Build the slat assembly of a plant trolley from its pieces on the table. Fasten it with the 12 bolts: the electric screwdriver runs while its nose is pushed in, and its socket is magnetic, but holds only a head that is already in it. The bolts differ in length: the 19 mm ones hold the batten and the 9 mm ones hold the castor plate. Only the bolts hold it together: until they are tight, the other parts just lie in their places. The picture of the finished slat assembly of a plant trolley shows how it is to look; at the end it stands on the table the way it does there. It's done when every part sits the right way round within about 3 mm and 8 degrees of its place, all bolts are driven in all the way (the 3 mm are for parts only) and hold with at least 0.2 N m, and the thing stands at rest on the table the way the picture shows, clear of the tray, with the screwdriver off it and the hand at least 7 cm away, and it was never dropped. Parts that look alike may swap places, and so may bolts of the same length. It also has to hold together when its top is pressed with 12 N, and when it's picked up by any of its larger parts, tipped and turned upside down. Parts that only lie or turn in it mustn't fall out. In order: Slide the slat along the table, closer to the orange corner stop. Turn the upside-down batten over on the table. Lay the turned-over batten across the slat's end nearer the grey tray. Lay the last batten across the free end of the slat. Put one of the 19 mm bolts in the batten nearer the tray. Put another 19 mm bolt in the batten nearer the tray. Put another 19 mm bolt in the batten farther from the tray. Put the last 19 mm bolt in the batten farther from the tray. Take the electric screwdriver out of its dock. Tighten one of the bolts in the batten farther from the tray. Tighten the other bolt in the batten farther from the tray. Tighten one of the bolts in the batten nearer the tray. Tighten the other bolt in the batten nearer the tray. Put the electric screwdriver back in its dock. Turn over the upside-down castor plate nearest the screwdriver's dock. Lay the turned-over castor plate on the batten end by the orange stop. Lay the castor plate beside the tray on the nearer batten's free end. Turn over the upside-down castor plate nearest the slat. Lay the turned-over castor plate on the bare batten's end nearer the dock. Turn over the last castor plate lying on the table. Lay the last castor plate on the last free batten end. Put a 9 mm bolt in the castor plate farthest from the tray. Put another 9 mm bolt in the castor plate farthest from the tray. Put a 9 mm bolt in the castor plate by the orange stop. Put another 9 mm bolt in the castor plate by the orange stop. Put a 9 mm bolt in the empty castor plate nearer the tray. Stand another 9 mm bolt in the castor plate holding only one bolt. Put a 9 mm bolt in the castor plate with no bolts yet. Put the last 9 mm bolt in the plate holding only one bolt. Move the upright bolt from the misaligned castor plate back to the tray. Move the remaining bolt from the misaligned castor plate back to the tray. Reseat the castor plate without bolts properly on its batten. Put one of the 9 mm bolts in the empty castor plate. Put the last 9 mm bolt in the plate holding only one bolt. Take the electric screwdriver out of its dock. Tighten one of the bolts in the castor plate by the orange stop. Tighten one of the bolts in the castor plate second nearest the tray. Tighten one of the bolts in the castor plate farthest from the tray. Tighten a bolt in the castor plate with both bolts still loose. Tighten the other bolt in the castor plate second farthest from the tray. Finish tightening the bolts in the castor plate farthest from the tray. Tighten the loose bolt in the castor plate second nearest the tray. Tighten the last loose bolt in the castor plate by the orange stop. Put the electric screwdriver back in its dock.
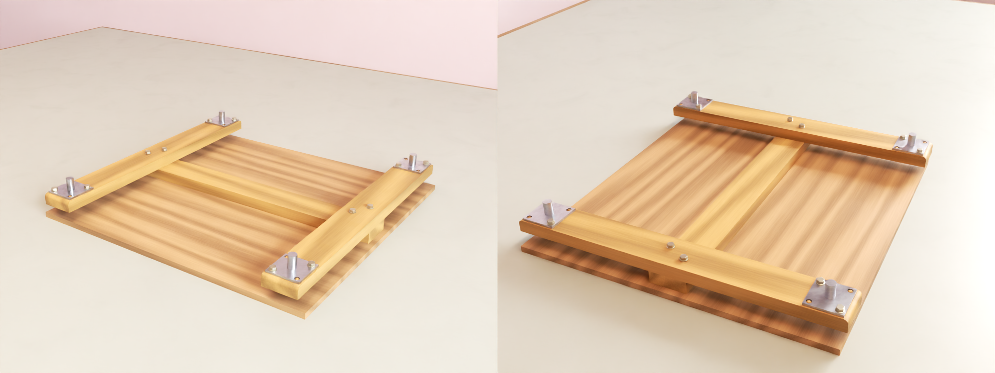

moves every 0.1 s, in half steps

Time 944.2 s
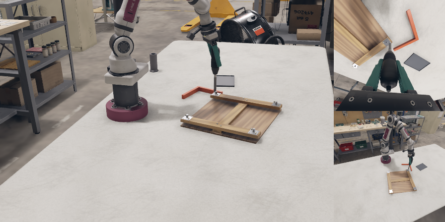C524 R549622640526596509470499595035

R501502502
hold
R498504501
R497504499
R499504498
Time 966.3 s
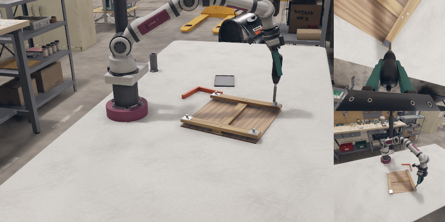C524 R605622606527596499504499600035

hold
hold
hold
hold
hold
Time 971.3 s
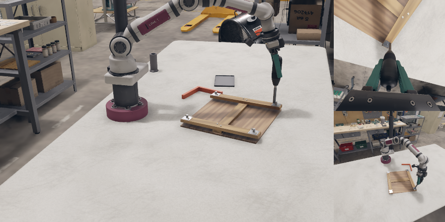C524 R605624606528596499504499600035

R502506499
hold
R500506500
R500506500
hold
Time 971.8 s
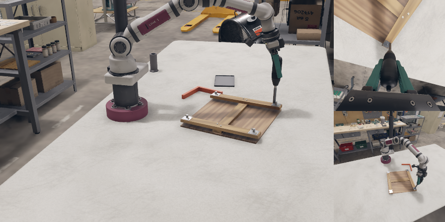C524 R605624606528596500504499600035

hold
hold
hold
R503508501
hold
hold
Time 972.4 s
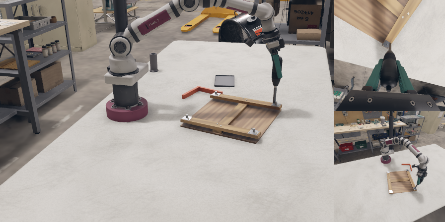C524 R605625606527596499504499600035

R500506500
hold
hold
hold
hold
hold
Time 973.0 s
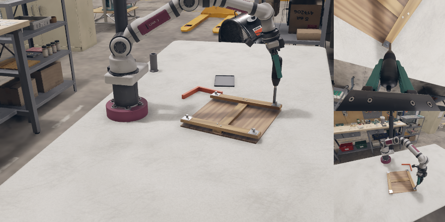C524 R605625606528596499504499600035

hold
hold
hold
R502506499
R501502497504500499500
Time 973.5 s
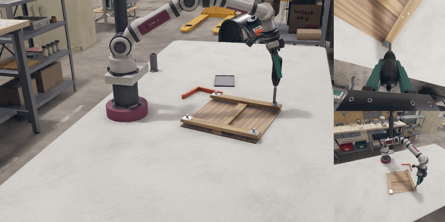C524 R605625606527596499504499600035

R501498491510500499500
R502498485516500499500
R500498481520500498500
R498500482520500498500
R500498485514500498500
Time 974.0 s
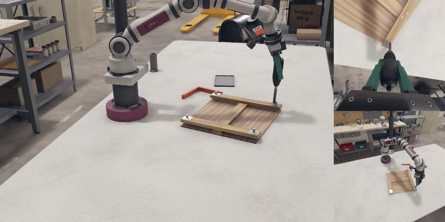C524 R605624602528595513504485599035

R499496498502500499500
R499494511490502501500
R502492518483500499500
R502492520481500500500
R503492522482500502500
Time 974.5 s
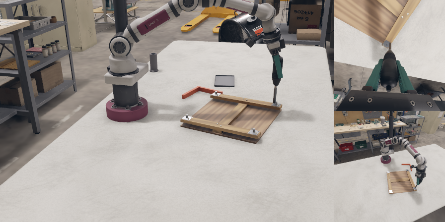C524 R605623605528596504504494600035

R502494518484500501500
R500490508494500500500
R501484497504500499500
R500482494506500500500
R496484489
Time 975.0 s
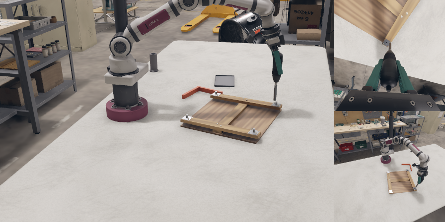C524 R605620606528596500505499600035

R488480476500504500500
R482474462500508500500
R472472444500512500500
R463474428498514501500
R457478417499516503500
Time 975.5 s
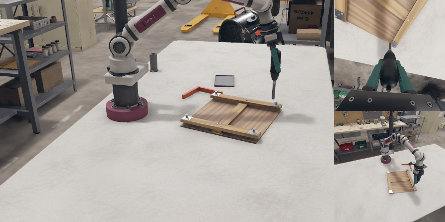C524 R599615594528596498512499599035

R454482414501518502500
R453486412501520502500
R451490411498520501500
R447494412498518501500
R443498413499518503500
